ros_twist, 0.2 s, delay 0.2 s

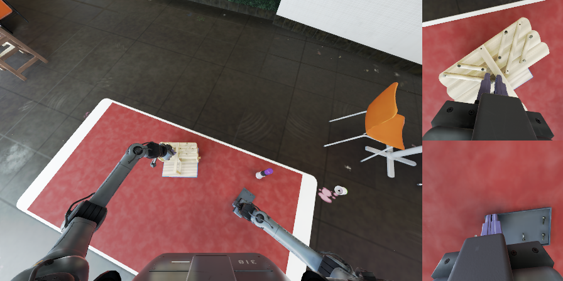R 159 -161 24, 13 18 -97, 80 -60 -1, 2. L 474 247 175, 24 -22 -94, -71 -70 -1, 13. Base. Head 0 69. Camera 216 0 1050, 36 0 -93, 0 -100 0

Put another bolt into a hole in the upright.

right_twist: {linear: {x: 0.123, y: 0.068, z: 0.164}, angular: {x: 0.77, y: -0.07, z: -0.95}}
right_gripper: {position: 0.000}
left_twist: {linear: {x: -0.024, y: -0.097, z: 0.130}, angular: {x: -0.23, y: -0.45, z: -0.51}}
left_gripper: {position: 0.013}
cmd_vel: {linear: {x: 0.000, y: 0.000}, angular: {z: 0.00}}
head: {pan: 0.00, tilt: 0.00}
